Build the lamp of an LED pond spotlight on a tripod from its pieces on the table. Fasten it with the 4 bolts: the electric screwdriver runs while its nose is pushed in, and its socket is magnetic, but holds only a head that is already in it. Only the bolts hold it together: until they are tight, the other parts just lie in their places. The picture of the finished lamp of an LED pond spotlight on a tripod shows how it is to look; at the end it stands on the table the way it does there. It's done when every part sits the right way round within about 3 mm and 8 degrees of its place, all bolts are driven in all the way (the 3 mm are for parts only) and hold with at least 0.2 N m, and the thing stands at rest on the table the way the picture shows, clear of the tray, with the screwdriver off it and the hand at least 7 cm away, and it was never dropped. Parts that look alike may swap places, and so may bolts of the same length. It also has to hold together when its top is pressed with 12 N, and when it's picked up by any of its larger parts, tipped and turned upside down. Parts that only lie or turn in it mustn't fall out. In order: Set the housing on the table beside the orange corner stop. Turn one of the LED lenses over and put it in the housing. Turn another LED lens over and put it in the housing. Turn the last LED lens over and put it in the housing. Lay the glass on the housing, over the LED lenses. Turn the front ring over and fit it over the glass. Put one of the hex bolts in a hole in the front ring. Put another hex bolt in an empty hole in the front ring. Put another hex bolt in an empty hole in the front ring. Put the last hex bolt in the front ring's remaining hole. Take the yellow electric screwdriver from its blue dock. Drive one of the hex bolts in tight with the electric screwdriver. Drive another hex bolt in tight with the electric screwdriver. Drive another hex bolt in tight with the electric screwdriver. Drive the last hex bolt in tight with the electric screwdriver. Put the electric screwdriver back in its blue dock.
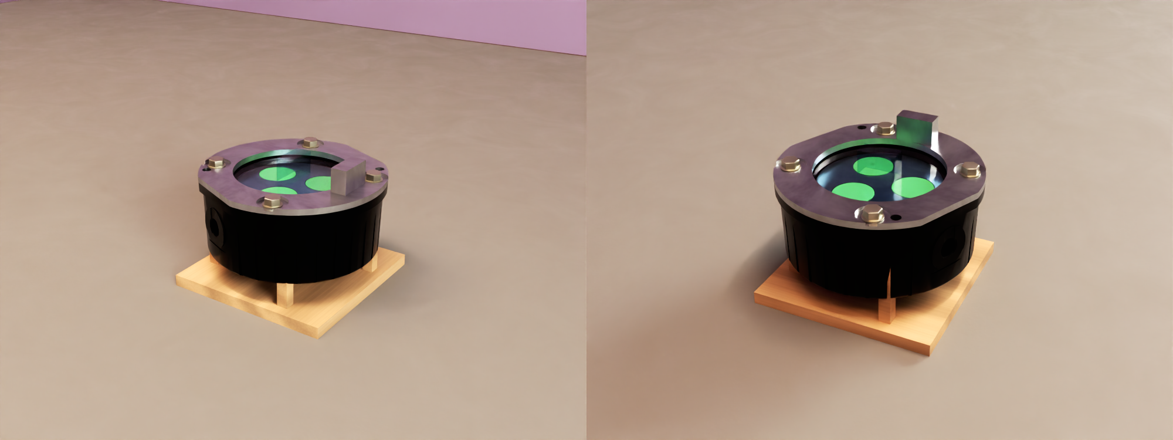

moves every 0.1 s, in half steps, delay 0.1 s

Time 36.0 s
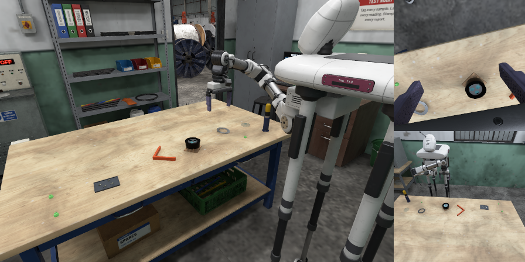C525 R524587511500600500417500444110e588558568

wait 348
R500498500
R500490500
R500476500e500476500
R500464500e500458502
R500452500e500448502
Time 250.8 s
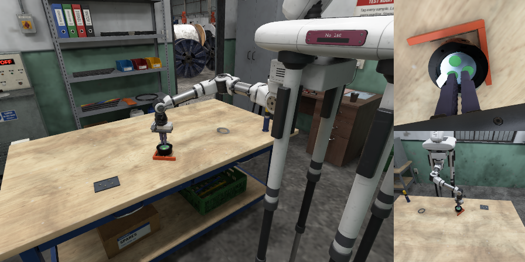C525 R448647536500600509401499513007e533565548

hold
hold
R500502500
R502504502
R502508502
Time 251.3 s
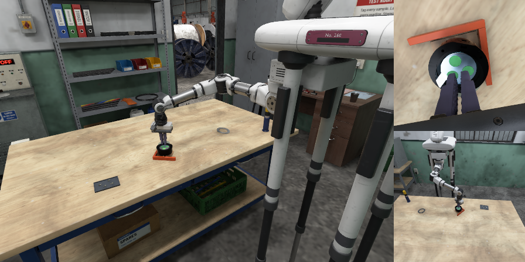C525 R448647536501600509401500513007e533565548

R500510500
R500512500
R500510500
R500506500
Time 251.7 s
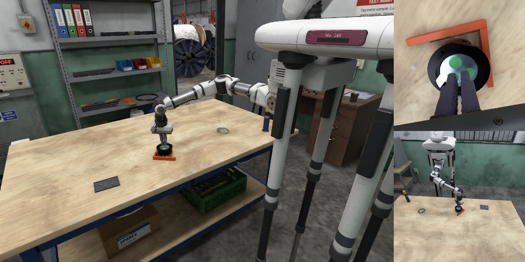C525 R448649537501600509401500513007e533566548

R500504500
R500502498
R500502496
R500500496
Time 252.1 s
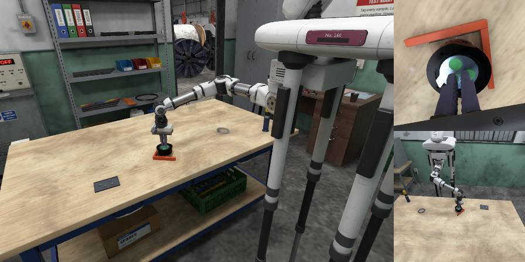C525 R448651536501600509401500513007e533567548

R500500496
R498500496498500500500
R498502496494500502500
R500502496490500502500
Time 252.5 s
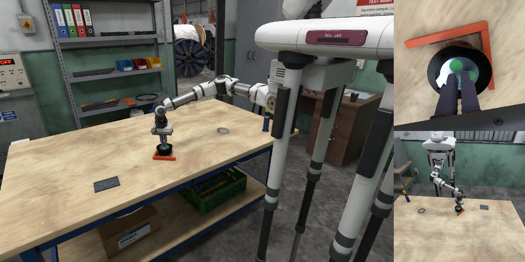C525 R448651536501600508401500513007e532567548

R500502496488498502500
R500504498490500502500
R500504500494500500500
hold
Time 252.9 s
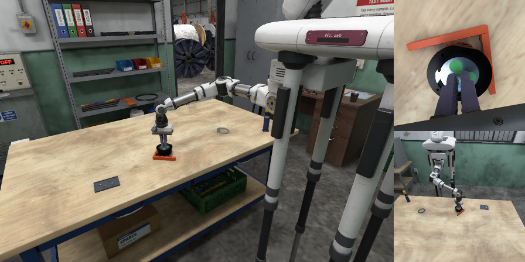C525 R448651536500600501401500513007e534569549

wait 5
R500500498500500500515
hold
hold
hold
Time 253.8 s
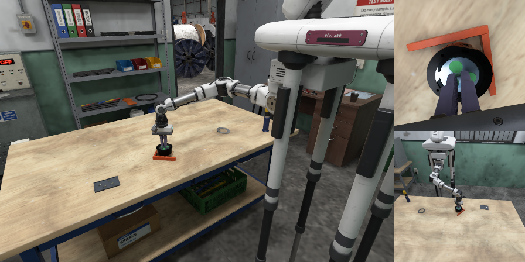C525 R448651536500600500401500513007e534570549

hold
R500502502
hold
hold
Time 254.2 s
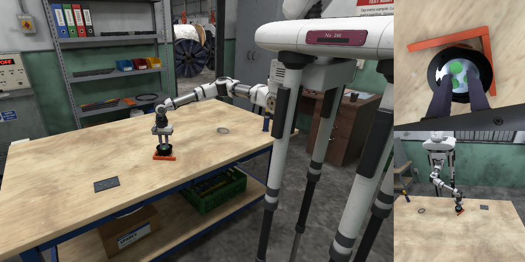C525 R448652535500600500401500513022e534570549

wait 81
R500498500
R500492500
R502484502498502502503
R508470508496506502500
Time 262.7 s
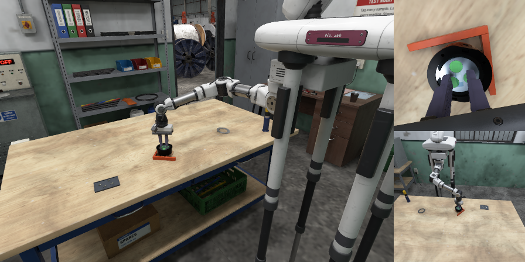C525 R448651535500600500401500513022e534569549

R519462517494512502513
R537470531490522502500
R553484544484530504510
R556490550482532505500
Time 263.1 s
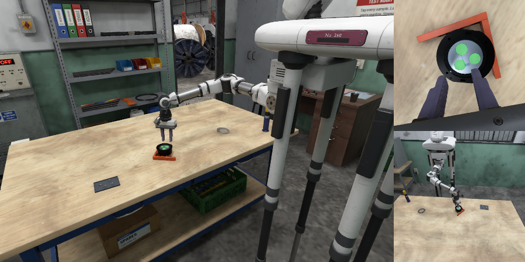C525 R455644542497600492404499528045e545567555

R558492550482534505510
R557494548482534507500
R556496550482534507509
R558498550482534509500
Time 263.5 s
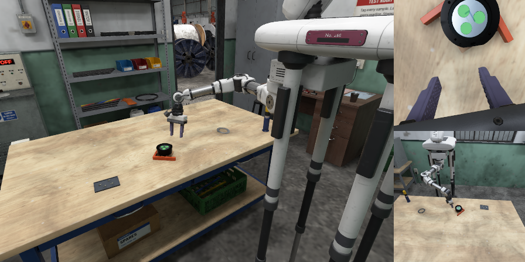C525 R466643551489598482413499549062e559568560

R559498548484534511510
R557498548486534512500
R556500550486534512510
R557502548488534514500
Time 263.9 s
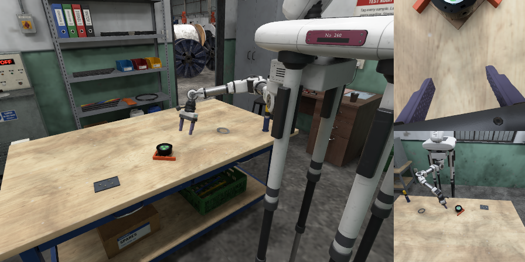C525 R480642563474593475431500572085e584573564

R559502548488534514510
R559502548488532514500
R556502550490532516510
R556504550491534518500
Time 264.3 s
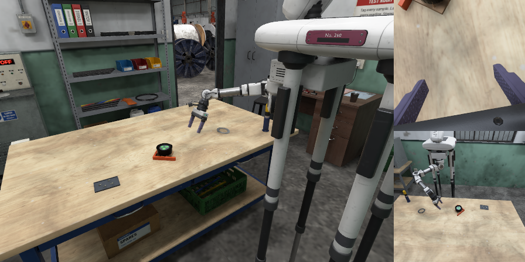C525 R493642573457587476451500587105e604578561

R557504548491534518505
R556504550494534516500e579536466
R556504550493534518500
R558506550495534518500
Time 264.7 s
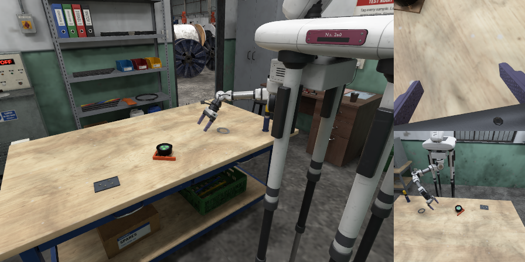C525 R504643583443580483472500596110e617583556

R558508550497534518500
R559508548497534518500
R559508548497534520500
R559508548499534520500
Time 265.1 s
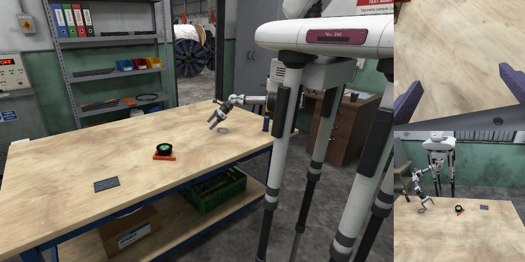C525 R518645595428570500500500600110e635592544

R557510548501534518500
R555512548503534518500
R557516548505534518500
R557520548505534518500
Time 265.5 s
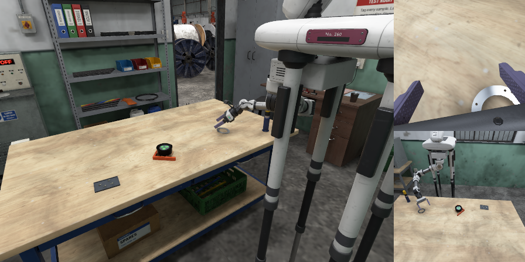C525 R531647605422559521526500597110e644600533

R553524546505530516500
R541530535504524512500
R527532523504516508500
R514524512
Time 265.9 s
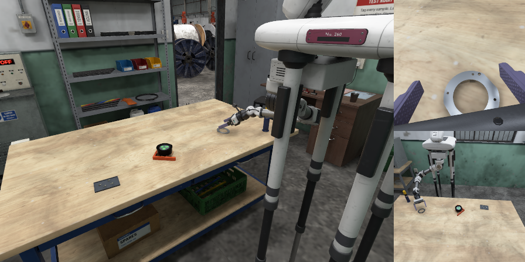C525 R539653612422551536542500591110e646606527

R502514504
hold
hold
R500500500500502500500
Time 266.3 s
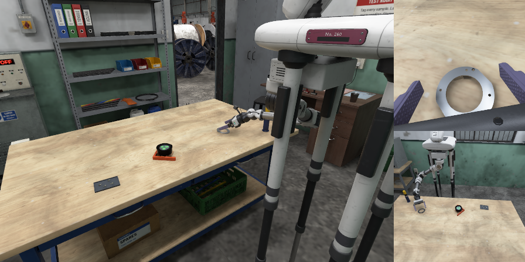C525 R540655613422550538543500590110e646609525

hold
hold
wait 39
R500502500
R500508500
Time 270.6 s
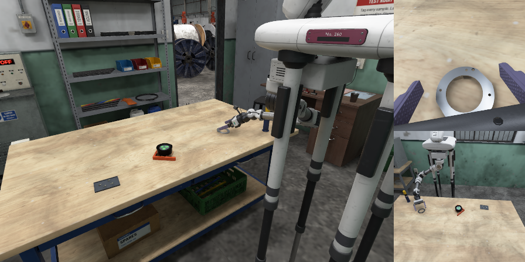C525 R540655613422550538544500590110e646609525

R502516500500500500496
R502524498
R500530498
R500526500
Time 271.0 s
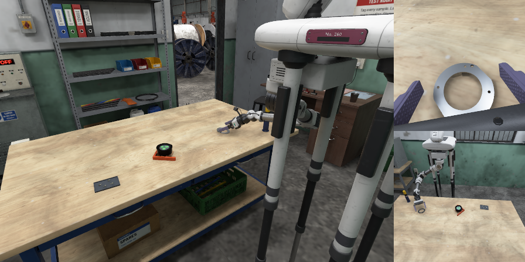C525 R541658613422550538544500590110e645611524

R500520500500500500497
R500512500
R500508500
hold
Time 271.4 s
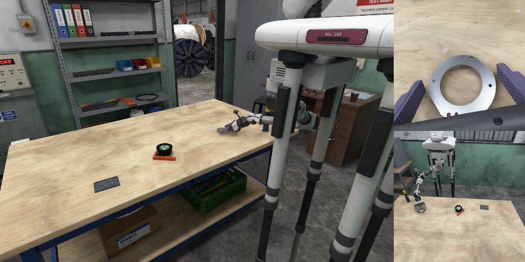C525 R541663613422550538544500590104e644614523

R500502500
R500500500500500500496
hold
R500500500500500500496
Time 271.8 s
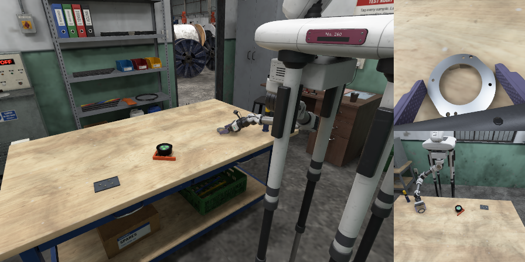C525 R541663613422550538544500590100e643614523

hold
R500500500500500500496
hold
R500500500500500500496
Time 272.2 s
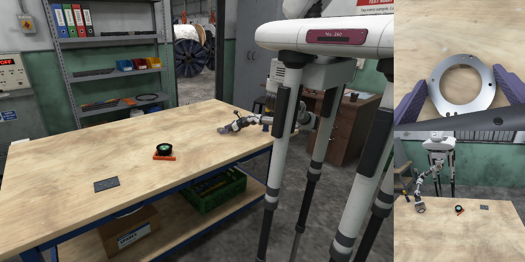C525 R541663613422550538544500590094e643614523

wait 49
R500498500498500498500
R500492500498500496500
R500484500496498492500
R498480498494498488500
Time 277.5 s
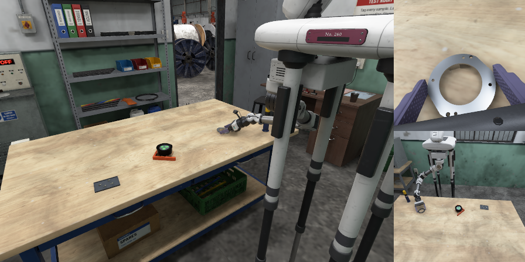C525 R541663613423551538544500590094e644612524

R498478492493494480500
R499478482491490474500
R501480478489488470500
R501484476489486468500
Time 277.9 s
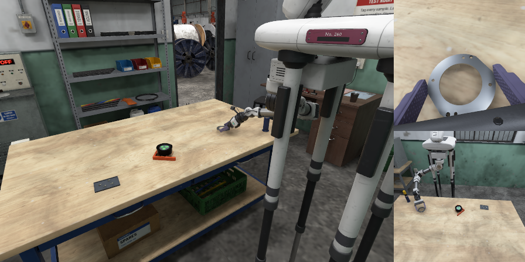C525 R540658610431566530539499592094e645595535

R499488474489484466500
R497488474489484466500
R499488474489484468500
R501488474491484468500
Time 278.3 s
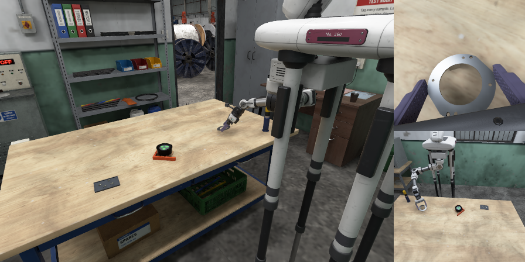C525 R540655605447583517528498596094e640581544

R501492474491486466500
R499494476493488466500
R499496478495488466500
R501496478495486466500
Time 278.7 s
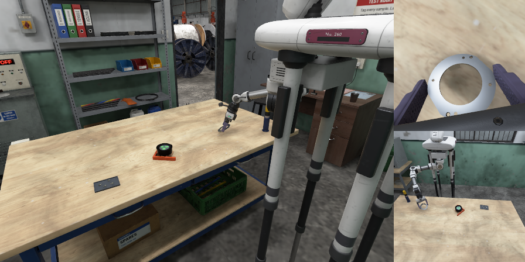C525 R540654600466594508518498598094e633572550

R501496478497486464500
R501498480499488464500
R499500480499490464500
R501500480497490464500
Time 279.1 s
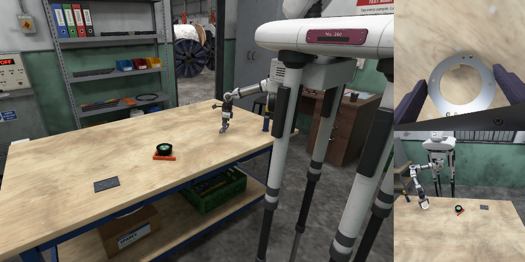C525 R540653595491600504508497600094e621563556

R501498480497488464500
R501498480499488464500
R501500480499488464500
R501500482499488464500
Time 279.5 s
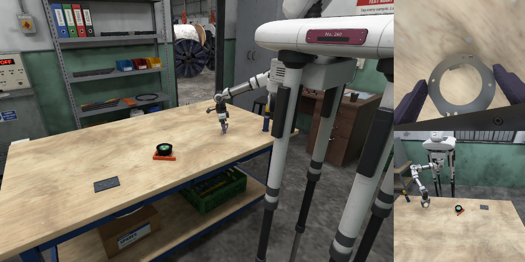C525 R540653591518598502499498600094e607558561

R501500482501490464500
R501500482503490464500
R500500484503490464500
R500502484505490464500
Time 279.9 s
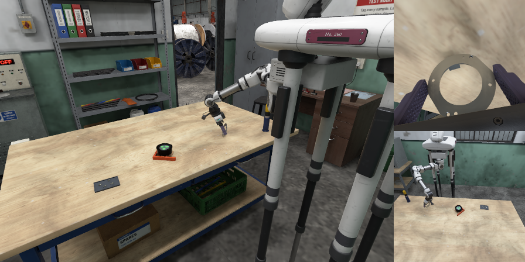C525 R540653587546589506489499599094e587557563

R500502484505490464500
R500502484505492464500
R500502486505492466500
R500502488505492470500
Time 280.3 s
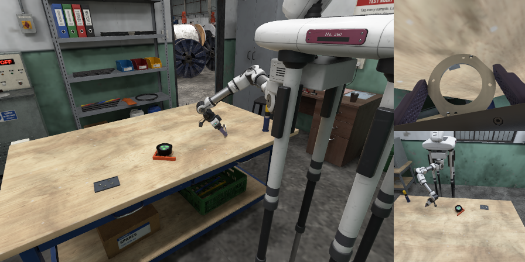C525 R540654583567573512483499598094e572560563

R502500492505494476500
R502500494502496486500
R500500496500498494500
R500500500500500498500
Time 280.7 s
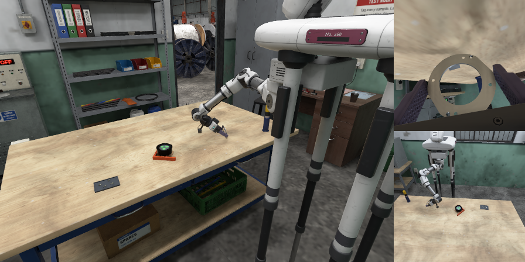C525 R541654582576562517479500598094e567562562

R500500500
hold
hold
hold
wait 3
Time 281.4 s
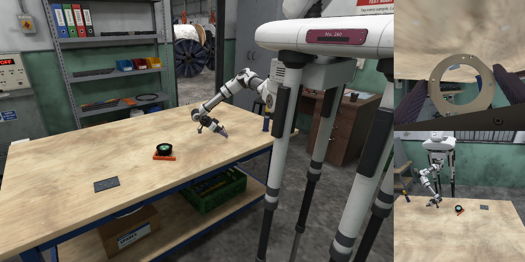C525 R541654582577562517479500598094e566562562

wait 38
R498502500
hold
R494506500
R492508498
R488508498
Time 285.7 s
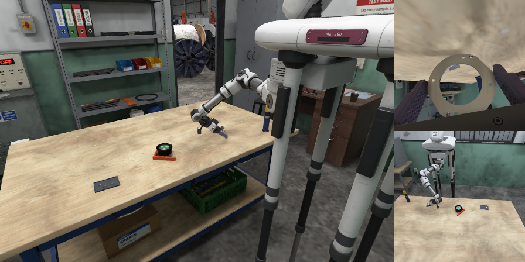C525 R540655582577562517479500598094e565563562

R486506498
R486506496
R486506496
R486508496
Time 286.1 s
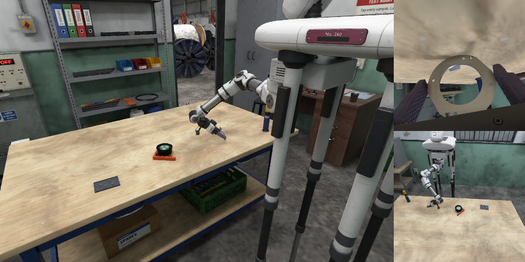C525 R536657581577562517479500598094e562565561

R486508496
R486508496
R488508498
R488506498
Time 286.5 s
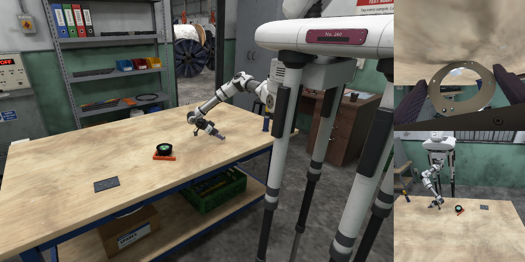C525 R533658580577562517479500598094e559567561

R488506498
R490504498
hold
R498502500
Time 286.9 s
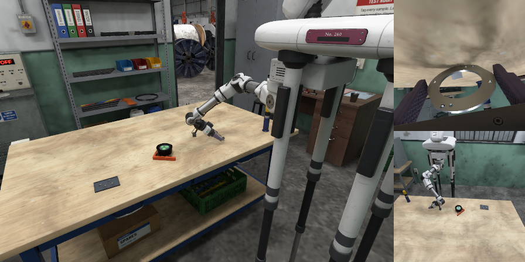C525 R532659580577562517479500598094e558568560

hold
R500500500
hold
hold
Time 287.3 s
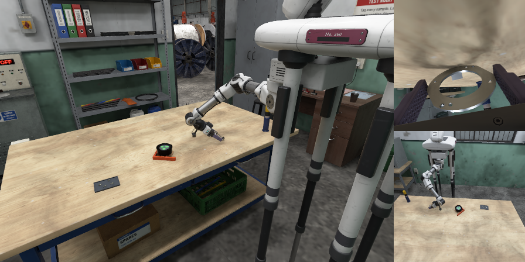C525 R531660580577562517479500598094e557568560

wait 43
R500500500500500502500
R498502500498500506500
R496504500496500514500
R494506498495500522500
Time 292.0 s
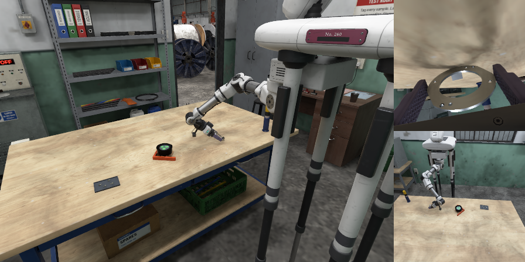C525 R531660580576563516479500598094e558568560

R492506498495500528500
R492508498493500530500
R492508498493500530500
R492506498493500530500
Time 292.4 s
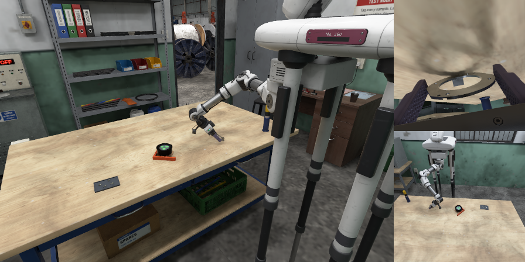C525 R530661579560579513479500598094e570564563

R492506500493500530500
R492506500493500530500
R494508498493500530500
R494508498493500530500
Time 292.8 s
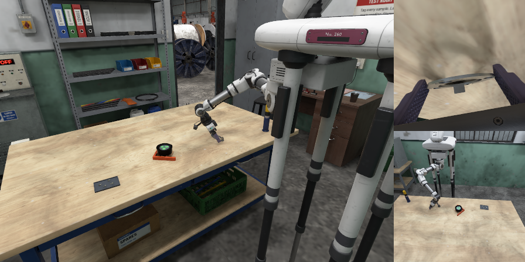C525 R528663579541591509478500598094e582563564

R496506498493500530500
R496504500493500530500e564514498
R496506500493500528500
R496508500493502526500
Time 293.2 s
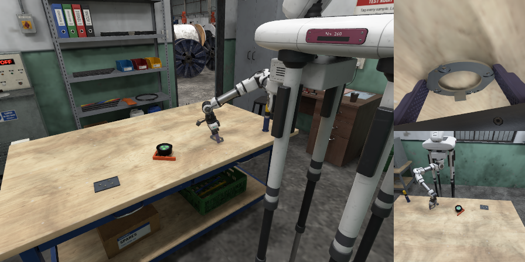C525 R527664579520598505478500598094e596565563

R496508498493500524500
R496504498495500522500
R498504498498500516500
R500502498498500510500
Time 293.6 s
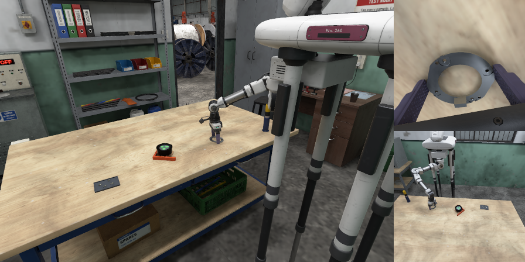C525 R526665578503600501479500598094e605568562

R500502500
hold
hold
hold
